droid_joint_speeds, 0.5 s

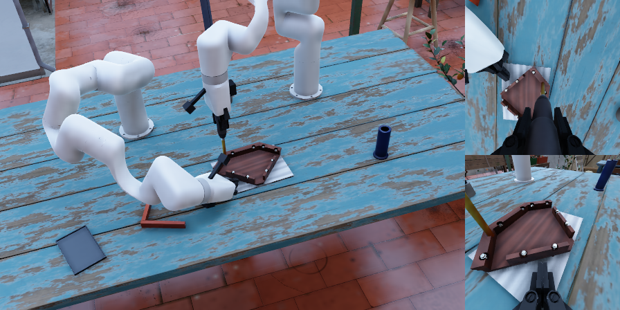R joints -45 74 65 107 -11 58 -106, 479 -81 31, -48 71 -52, 83 56 0, 0. L joints 49 7 6 115 -2 58 156, 353 -70 188, 1 1 -100, -98 -18 -1, 33. Camera 1536 -289 1113, -73 15 -67, 27 96 -7

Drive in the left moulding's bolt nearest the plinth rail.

[0.00, 0.00, 0.00, 0.00, 0.00, 0.00, 0.00, 1.00, 0.00, 0.00, 0.00, -0.02, 0.00, 0.02, 0.00, 1.00]
